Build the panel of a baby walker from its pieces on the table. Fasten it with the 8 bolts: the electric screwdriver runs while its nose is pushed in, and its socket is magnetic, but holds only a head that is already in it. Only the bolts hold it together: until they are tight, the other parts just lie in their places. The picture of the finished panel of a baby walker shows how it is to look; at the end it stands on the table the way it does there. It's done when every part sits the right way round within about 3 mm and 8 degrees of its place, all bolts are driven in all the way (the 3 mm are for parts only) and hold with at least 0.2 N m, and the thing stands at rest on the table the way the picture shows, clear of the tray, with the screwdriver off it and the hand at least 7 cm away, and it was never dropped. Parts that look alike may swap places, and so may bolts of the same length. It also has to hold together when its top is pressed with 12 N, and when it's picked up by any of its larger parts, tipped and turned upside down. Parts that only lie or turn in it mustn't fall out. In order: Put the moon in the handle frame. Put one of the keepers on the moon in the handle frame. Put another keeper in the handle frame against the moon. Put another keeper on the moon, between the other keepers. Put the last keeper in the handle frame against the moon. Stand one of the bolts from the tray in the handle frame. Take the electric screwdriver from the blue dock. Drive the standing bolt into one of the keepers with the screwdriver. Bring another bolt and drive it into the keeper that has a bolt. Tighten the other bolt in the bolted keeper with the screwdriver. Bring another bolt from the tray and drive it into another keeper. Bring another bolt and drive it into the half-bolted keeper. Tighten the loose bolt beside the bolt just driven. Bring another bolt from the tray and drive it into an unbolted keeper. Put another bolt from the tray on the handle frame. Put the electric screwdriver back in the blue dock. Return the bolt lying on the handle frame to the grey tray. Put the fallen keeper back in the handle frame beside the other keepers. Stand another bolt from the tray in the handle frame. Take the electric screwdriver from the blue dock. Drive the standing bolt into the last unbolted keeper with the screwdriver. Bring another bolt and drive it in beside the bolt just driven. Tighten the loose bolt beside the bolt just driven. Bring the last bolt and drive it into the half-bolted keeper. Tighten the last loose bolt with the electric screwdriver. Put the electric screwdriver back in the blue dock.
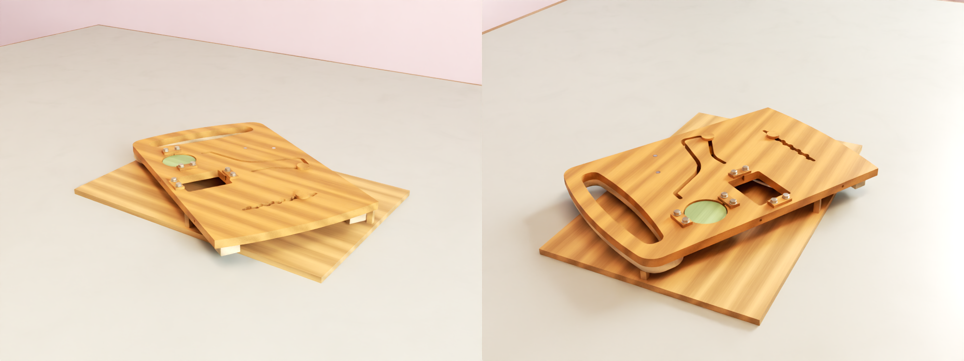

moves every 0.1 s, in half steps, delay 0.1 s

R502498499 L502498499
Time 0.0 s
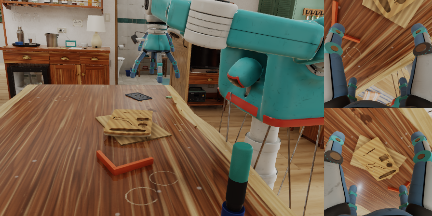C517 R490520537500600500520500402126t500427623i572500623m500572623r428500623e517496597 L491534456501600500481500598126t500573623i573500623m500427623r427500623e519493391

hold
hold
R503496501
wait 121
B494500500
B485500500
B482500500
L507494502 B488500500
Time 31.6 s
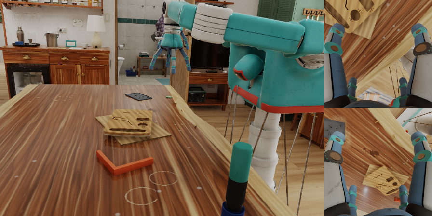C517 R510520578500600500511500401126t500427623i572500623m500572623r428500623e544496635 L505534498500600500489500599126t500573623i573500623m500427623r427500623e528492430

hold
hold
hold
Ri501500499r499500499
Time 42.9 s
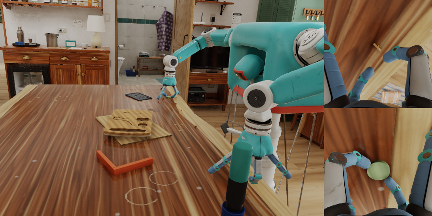C517 R511597626500600500575500434033t500477611i594500611m500524611r407500611e569508648 L554585393500600500505500600025t500520611i597500608m500481611r404500608e603494356

Rt500504500m500499500
Rt500499499m500498499r497500497
Rt500501498i501500499m500494497r499500499
R502498499i498500501r501500501
Rt500502499i497500502r502500502
Rt500503499i498500502
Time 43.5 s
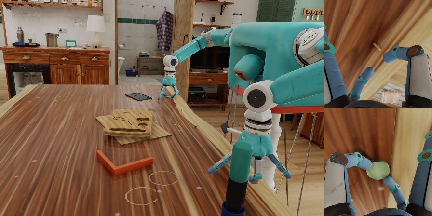C517 R511597626501600500575499434032t500477611i592500612m500523611r408500612e569508648 L554585393500600500504500600025t500520611i597500608m500481611r404500608e603494356

Ri499500500r502500501
hold
Rr502500501
Rr504500503
Rr505500504
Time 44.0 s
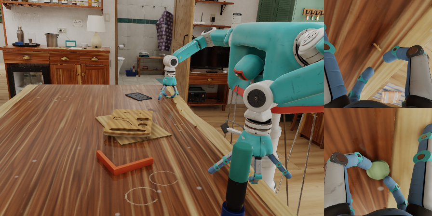C517 R511597626501600500575499434032t500477611i587500616m500523611r411500614e569508648 L554585393500600500504500600025t500520611i597500608m500481611r404500608e603494356

hold
Rr501500501
Rm500496498r498500498
Ri502500498
R499482496
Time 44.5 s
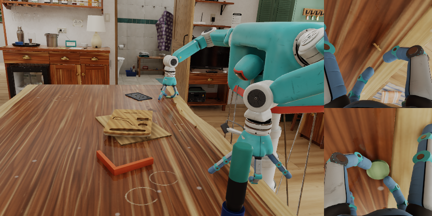C517 R511597626500600500575499434032t500477611i586500616m500523611r413500616e569508648 L554585393500600500504500600025t500520611i597500608m500481611r404500608e603494356

R497462491500496500500
R494448468500488500500
R491442442500478500500
R487446422500468500500t500503498
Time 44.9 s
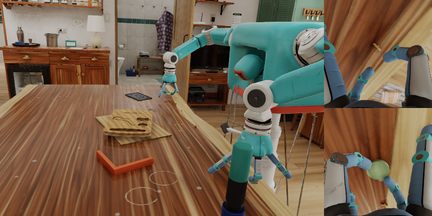C517 R510591622501600500577499437032t500477611i585500618m500523611r415500617e569505648 L554585393500600500504500600025t500520611i597500608m500481611r404500608e603494356

R482456413500462500500
R481468410500458500500
R480478408500454500500
R479488406500450500500e439540469
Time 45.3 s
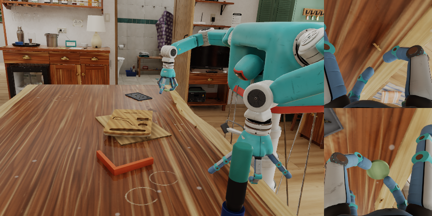C517 R506582604500600500592500461032t500477611i585500618m500523611r415500618e562508646 L554585393500600500504500600025t500520611i597500608m500481611r404500608e603494356

R479494404500448500500
R478494402500448500500
R479494404498450501500
R479494404498450501500
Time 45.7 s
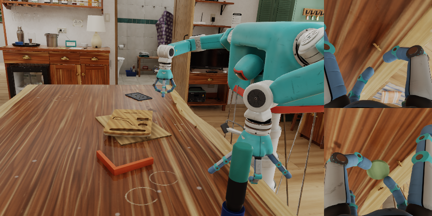C517 R501580583501600501600500499032t500477611i585500618m500523611r415500618e548518637 L554585393500600500504500600025t500520611i597500608m500481611r404500608e603494356

R477496404500448500500
R477496404500448500500
R479496404501450502500
R481496403501450502500
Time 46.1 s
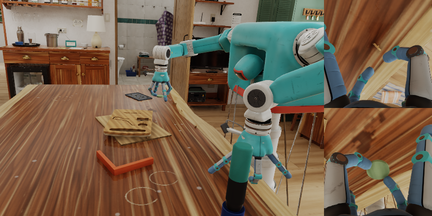C517 R495580559501600500591499542032t500477611i585500618m500523611r415500618e531525619 L554585393500600500504500600025t500520611i597500608m500481611r404500608e603494356

R481498399498448501500
R482498401498448501500
R481498403500448500500
R479498404500450500500
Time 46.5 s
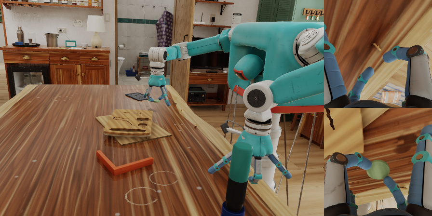C517 R492580540500600500571500570032t500477611i585500618m500523611r415500618e522527605 L554585393500600500504500600025t500520611i597500608m500481611r404500608e603494356

R477496398498448501500
R478496396498448501500
R480500401501452502500
R482506407501456502500
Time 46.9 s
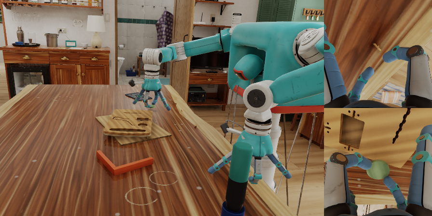C517 R486581515501600500534499594032t500477611i585500618m500523611r415500618e514525578 L554585393500600500504500600025t500520611i597500608m500481611r404500608e603494356

R483514409498460501500
R485518416498466501500
R487520428499474503500
R489514447499484503500
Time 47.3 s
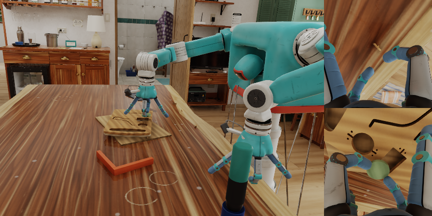C517 R482584498501600501509499600032t500477611i585500618m500523611r415500618e515525562 L554585393500600500504500600025t500520611i597500608m500481611r404500608e603494356

R493510465500490500500
R496502482
hold
R502496499499500503500
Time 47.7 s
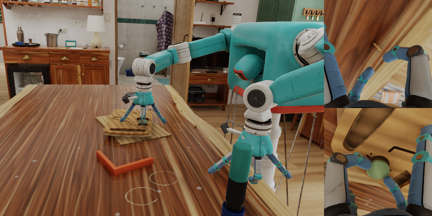C517 R480587489501600501500499600032t500477611i585500618m500523611r415500618e517524550 L554585393500600500504500600025t500520611i597500608m500481611r404500608e603494356

hold
hold
R501496502
hold
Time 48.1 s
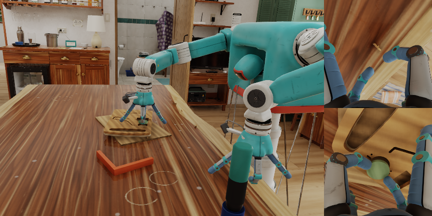C517 R480587489500600500500500600032t500477611i585500618m500523611r415500618e517524551 L554585393500600500504500600025t500520611i597500608m500481611r404500608e603494356

hold
hold
hold
hold
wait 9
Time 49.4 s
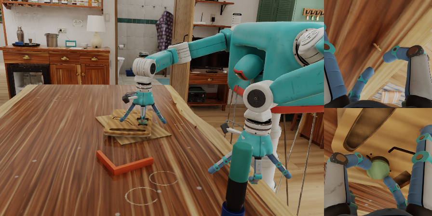C517 R480587489500600500500500600032t500477611i585500618m500523611r415500618e517524551 L554585393500600500504500600025t500520611i597500608m500481611r404500608e603494356

hold
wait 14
R500498500t500502499
R500502500
R501506502i505500497m500496499
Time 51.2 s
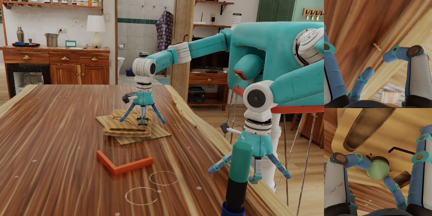C517 R480587489500600500500500600032t500477611i585500618m500523611r415500618e517524551 L554585393500600500504500600025t500520611i597500608m500481611r404500608e603494356

R501508502r495500497
R501506502
Ri503500498
R501498502i501500499r497500498
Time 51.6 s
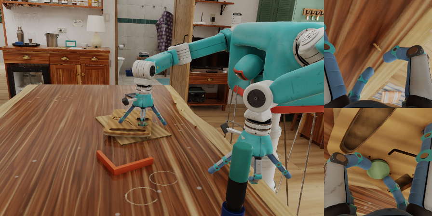C517 R480589489500600500500500600032t500477611i589500615m500523612r412500615e517526551 L554585393500600500504500600025t500520611i597500608m500481611r404500608e603494356

R501498502i501500499r499500499
R500500500
R499498498
R501498497m500497498r498500498
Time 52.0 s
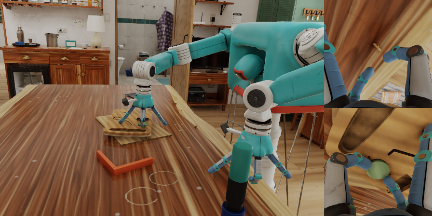C517 R480590490500600500500500600032t500477611i588500616m500522611r412500615e517526551 L554585393500600500504500600025t500520611i597500608m500481611r404500608e603494356

R501498496
R503498497
R504496501
hold
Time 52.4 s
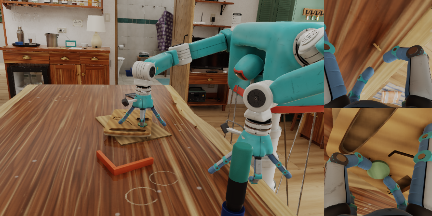C517 R480590489500600500500500600032t500478611i588500616m500523611r413500616e518526550 L554585393500600500504500600025t500520611i597500608m500481611r404500608e603494356

R499498503
hold
R500498500
hold
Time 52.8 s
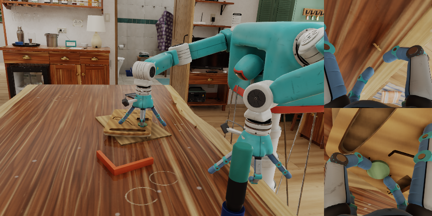C517 R480590489500600500500500600032t500477611i588500616m500523611r413500616e518526550 L554585393500600500504500600025t500520611i597500608m500481611r404500608e603494356

R502500499
R502502499
Rr496500497
Rt500501500i501500499m500498500r498500499
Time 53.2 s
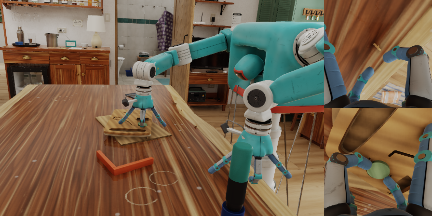C517 R480590489499600500500500600032t500478611i588500615m500523611r413500616e518526550 L554585393500600500504500600025t500520611i597500608m500481611r404500608e603494356

Rt500499500i500500501m500501500r500500501
Rt500498500m500502500
Rt500497500m500503500
Ri498500501
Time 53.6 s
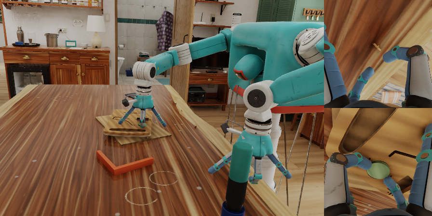C517 R480590489499600500500500600033t500477611i589500615m500524611r413500616e518526550 L554585393500600500504500600025t500520611i597500608m500481611r404500608e603494356

Ri499500501r499500499
hold
hold
hold
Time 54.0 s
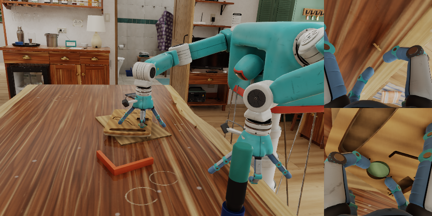C517 R480591489499600500500500600038t500475611i589500614m500526611r416500618e518526550 L554585393500600500505500600025t500520611i597500608m500481611r404500608e603494356

Ri498500502
hold
Ri497500502
Ri497500502
hold
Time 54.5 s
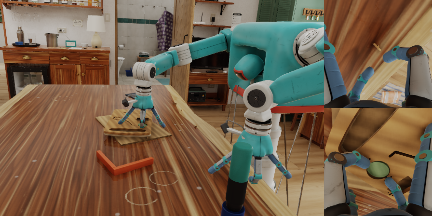C517 R480590489499600500500500600038t500474611i588500615m500526611r417500619e518526550 L554585393500600500504500600025t500520611i597500608m500481611r404500608e603494356

R503494501
R503486501
R501478502
R500472500
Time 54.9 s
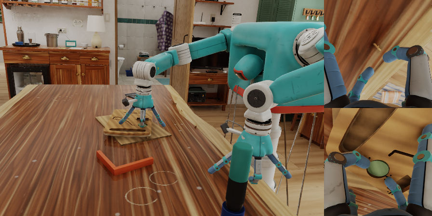C517 R480589489499600500500500600038t500474611i586500617m500526611r417500619e517526551 L554585393500600500504500600025t500520611i597500608m500481611r404500608e603494356

R502474499i505500497r492500494
R503482501t500499500i510500493r493500495
Ri508500494r489500492
hold
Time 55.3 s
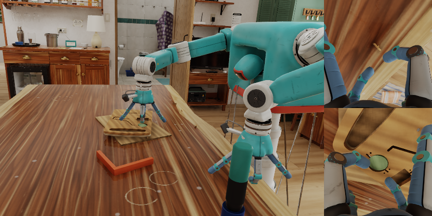C517 R480585489500600500500500600038t500474611i586500617m500526611r414500617e517523551 L554585393500600500504500600025t500520611i597500608m500481611r404500608e603494356

Rr495500496
Ri503500497r497500497
Rr497500497
Ri504500497
Rr495500496
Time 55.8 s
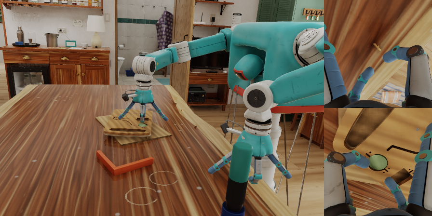C517 R480585489500600500500500600039t500474611i589500614m500526611r409500613e516523551 L554585393500600500504500600025t500520611i597500608m500481611r404500608e603494356

hold
Ri503500497
Ri503500497
Ri503500497
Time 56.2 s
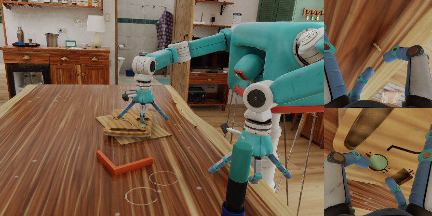C517 R480585489500600500500500600039t500474611i592500612m500526611r405500609e517523551 L554585393500600500504500600025t500520611i597500608m500481611r404500608e603494356

Ri505500495
hold
hold
Ri503500497
Ri503500497
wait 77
L499504503500502500500
L497516505500504500500
L496526508500508500500
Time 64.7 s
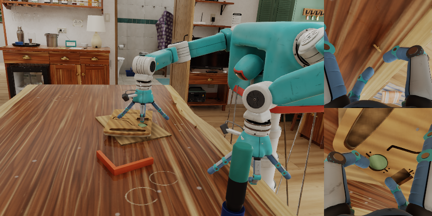C517 R480585489500600500500500600039t500474611i593500612m500526611r404500609e517523551 L553587394501600500506500600025t500520611i597500608m500481611r404500608e602495356

L495532510501510502500
L499530511501508502500
L501522508500506500500e485516501
L502518506
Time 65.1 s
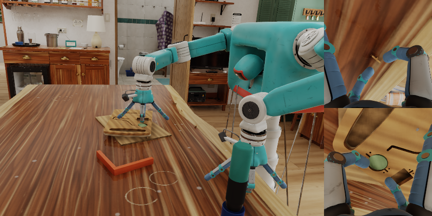C517 R480585489500600500500500600039t500474611i593500612m500526611r404500609e517523551 L553593396500600501512499599025t500520611i597500608m500481611r404500608e600500355

L499514504
R502492499 L501508502
L503504501
L502500506
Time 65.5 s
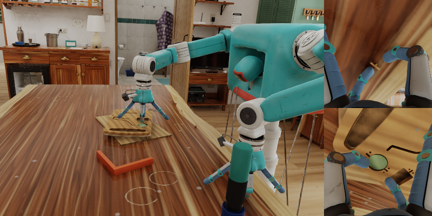C517 R480585489500600500500500600039t500474611i593500612m500526611r404500609e516524552 L553597396500600500512500599025t500520611i597500608m500481611r404500608e597503355

L501498510
L502496512
L504496511
L503496508m500499500
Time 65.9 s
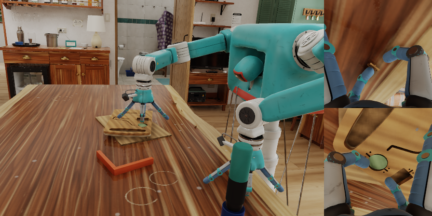C517 R480585489500600500500500600039t500474611i593500612m500526611r404500609e516524552 L553597398500600500512500599025t500520611i597500608m500481611r404500608e597504356

L501494502
L501492496
L501490489
L499490484
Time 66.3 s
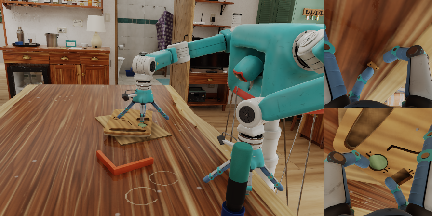C517 R480585489500600500500500600039t500474611i593500612m500526611r404500609e516524552 L553596398500600500513500599026t500520611i597500608m500480611r404500608e597504356

L498492482
L498494488
hold
hold
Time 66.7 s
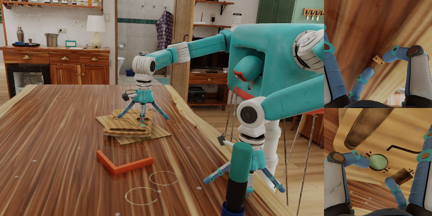C517 R480585489500600500500500600039t500474611i593500612m500526611r404500609e516524552 L552595395500600500512500599026t500520611i597500608m500480611r404500608e598502355

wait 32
L502500499
L503506501
L503510501
L503510501
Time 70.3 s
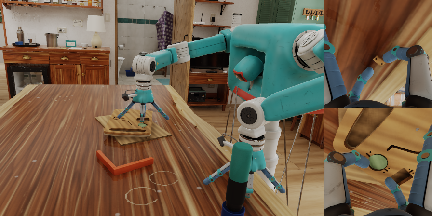C517 R480585489500600500500500600039t500474611i593500612m500526611r404500609e516524552 L552596395500600500513500599026t500520611i597500608m500480611r404500608e598502355

L501506502
L500502500
L500500500
hold
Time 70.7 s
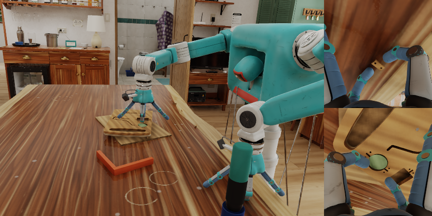C517 R480585489500600500500500600039t500474611i593500612m500526611r404500609e516524552 L552598395500600500512500599026t500520611i597500608m500480611r404500608e597504355

Lm500500501
Lt500500501
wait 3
L502498499
L502494499m500501501
L502492499t500495500m500505500
hold
Lt500495500m500506500
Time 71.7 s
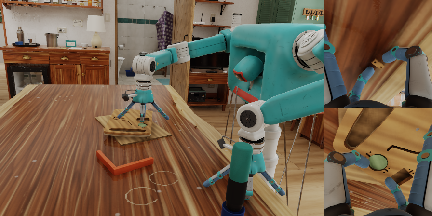C517 R480585489500600500500500600039t500474611i593500612m500526611r404500609e516524552 L552598395500600500512500599021t500517611i597500608m500482611r404500608e597504355

L500496500t500496500m500505500
Lt500496500m500505500
Lt500495500m500505500
Lt500495500m500505500
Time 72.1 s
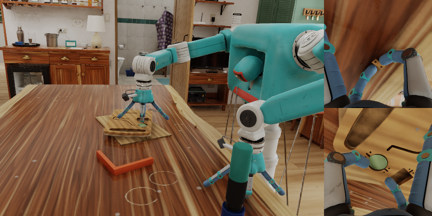C517 R480585489500600500500500600039t500474611i593500612m500526611r404500609e516524552 L552598395500600500512500599010t500512611i597500608m500488611r404500608e597503355

Lt500495500m500505500
Lt500499499m500502498
Lt500498497i498500502m500505495r502500501
Lt500497497i495500504m500506495r505500504
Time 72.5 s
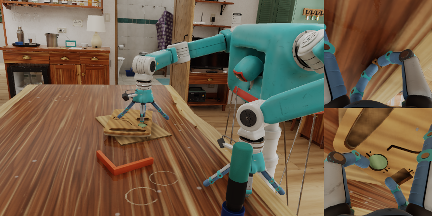C517 R480585489500600500500500600039t500474611i593500612m500526611r404500609e516524552 L552597395500600500513500599005t500509612i597500608m500491612r404500609e597503355

Li493500505r505500504
Li495500504r505500504
Li495500504r505500504
Li494500504r505500504
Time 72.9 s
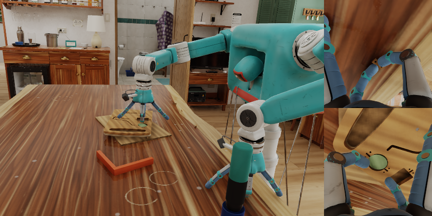C517 R480585489500600500500500600039t500474611i593500612m500526611r404500609e516524552 L552597395500600500512500599005t500509611i590500613m500491611r410500613e597503355

Lr506500504
Li494500504
hold
Li494500504r505500503
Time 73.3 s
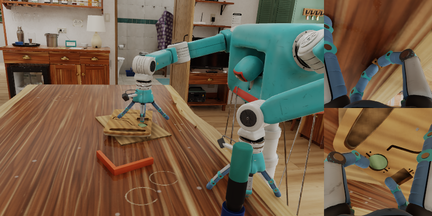C517 R480585489500600500500500600039t500474611i593500612m500526611r404500609e516524552 L552597395500600500512500599005t500509611i587500615m500491611r412500615e597503355

Li495500503r506500504
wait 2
Rt500502500m500498500 Li495500503m500505497r504500503
R507494515500502500500i503500497m500497499 L499486503r504500502
R514490535500504500500t500502499i501500499m500496498r502500502 L496466508m500504498r502500501
R524482561500506500500t500502500i500500499m500497499r503500503 L483446525r499500499
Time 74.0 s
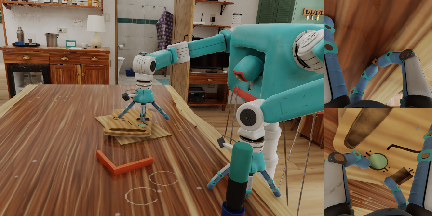C517 R481585490500600500500500600036t500475611i592500612m500525611r404500609e516524553 L552596395500600500512500599005t500509611i584500617m500491611r415500617e598503355

R533476582500508500500i499500500r504500503 L467436547500498500500i500500499r501500500
R537480593500510500500r503500503 L453442562i501500499r501500500
R537488599501512497500t500501500m500498500r503500502 L449452568500498500500t500498499i502500499r501500500
R537492599501512497500t500502500r504500503 L445464569500496500500i503500499r498500499
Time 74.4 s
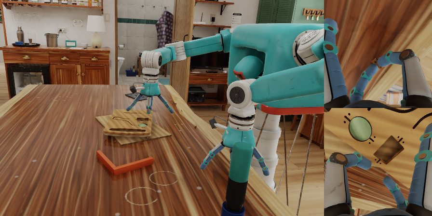C517 R488581510499600500507500600032t500477611i588500615m500522610r408500612e514525580 L544584406500600500512499599004t500509611i583500618m500491611r417500618e588504357

R538494595499512498500i503500498 L443476569
R540496596500514500500m500498500r503500502 L440486573500498500500t500498498i501500499e411534536
R543496598502514499500t500502500e536502596 L437494571500496500500m500503498
R542496596501512497500m500498500r502500501 L439496571i501500499
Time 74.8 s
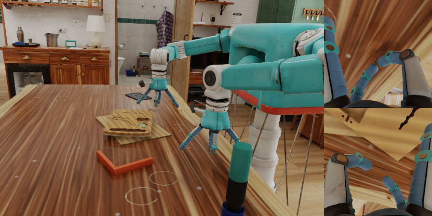C517 R496580531499600500517500598028t500479611i589500614m500520610r412500615e520525602 L531579422501600501509499600004t500509611i585500617m500491611r415500617e569512365

R540498596499512498500t500502499 L442498572501496502500r499500500
R538496597500514500500m500498499 L440496574
R538498597500514500500t500500501i503500497m500501501r495500497 L441496576500496500500
R536498596500512500500r491500493 L439496577r497500498
